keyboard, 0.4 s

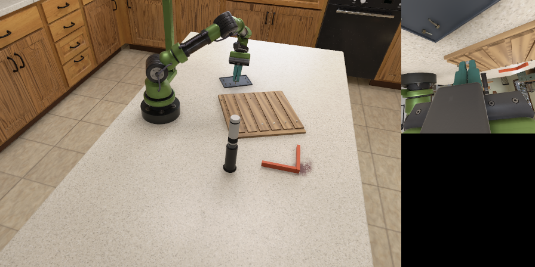R 175 704 1204, -16 74 -66, 97 0 -25, 6. Camera 772, 1 66 75, 100 -1 0

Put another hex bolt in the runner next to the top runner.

> d2 r6 s47 i10 e21 l5 x6
